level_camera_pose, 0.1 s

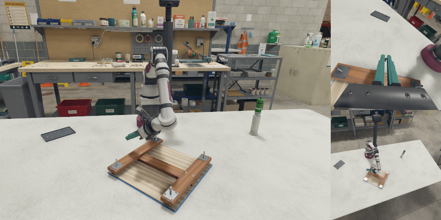R -149 423 761, -67 56 49, 49 -16 86, 6. Camera 1278, 1 36 93, 100 -2 0
R463606440433556549549484586006

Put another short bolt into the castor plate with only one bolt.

R470606437424552539536484592000
